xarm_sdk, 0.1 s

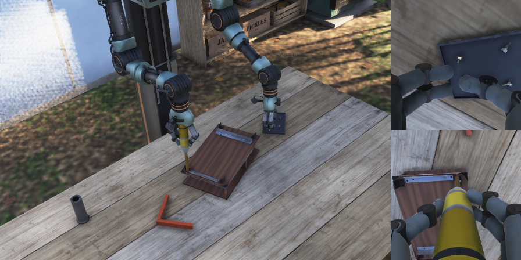R 467 -266 979, 1 0 -100, -93 -36 -1, 24, tips 0 -20 145, 12 20 146, -12 21 146. L 461 190 789, 16 -9 -98, -45 88 -15, 6, tips 0 12 129, 12 -11 131, -12 -11 130. Base. Camera 1488 -938 2012, -63 45 -63, 63 77 -8
right.set_servo_cartesian([467.2, -265.8, 979.2, -179.6, -0.4, -69.1])
right.set_gripper_position(159)
right.move_thumb(0.0, -20.3, 144.5)
right.move_index(11.5, 19.7, 145.8)
right.move_middle(-11.5, 21.2, 146.4)
left.set_servo_cartesian([461.3, 189.8, 788.9, -171.1, 5.9, -152.0])
left.set_gripper_position(40)
left.move_thumb(0.0, 12.0, 129.3)
left.move_index(11.5, -10.8, 130.7)
left.move_middle(-11.5, -11.3, 130.4)
base.move(0.0, 0.0, 0.0)

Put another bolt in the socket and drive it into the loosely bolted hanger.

right.set_servo_cartesian([466.0, -265.0, 978.1, -179.9, 0.2, -69.1])
right.set_gripper_position(59)
right.move_thumb(0.0, 3.9, 133.5)
right.move_index(11.5, 0.8, 138.9)
right.move_middle(-11.5, 0.2, 138.5)
left.set_servo_cartesian([461.5, 190.0, 788.6, -171.1, 5.9, -152.0])
left.set_gripper_position(44)
left.move_thumb(0.0, 12.5, 129.4)
left.move_index(11.5, -11.0, 130.6)
left.move_middle(-11.5, -11.4, 130.3)
